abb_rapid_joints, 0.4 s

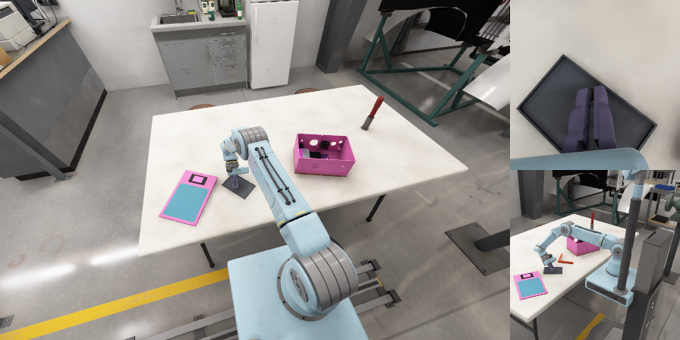R joints -8 79 5 61 -26 108 -26, 548 131 791, -76 8 -65, 4 100 6, 6. Torso joints 584. Base. Camera 13 165 1566, 61 -16 -78, -25 -97 0
MoveAbsJ [-8.1,78.8,4.8,60.9,-26.3,107.6,-26.1], vmax, fine, tool0;
g_MoveTo 5.8;
Set_torso [583.8];
Set_base [0.0,0.0,0.0];

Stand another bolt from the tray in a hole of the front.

MoveAbsJ [-6.9,73.1,11.4,67.4,-25.8,89.5,-38.4], vmax, fine, tool0;
g_MoveTo 0.0;
